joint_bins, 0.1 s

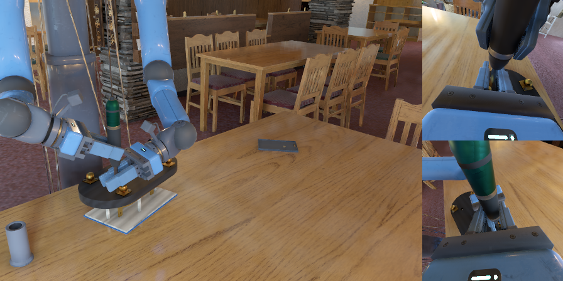R joints 12 13 91 64 -100 102, 528 -108 216, 11 88 -47, 99 -14 -4, 30. L joints -17 17 64 74 -66 90, 528 -127 139, 8 -95 -30, -99 -10 3, 19. Torso joints 724. Base. Camera 1291 -403 573, -74 55 -38, 58 81 3

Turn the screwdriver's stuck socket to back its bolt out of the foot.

128 128 128 128 128 128 0 128 128 127 128 126 127 51 128 128 128 128
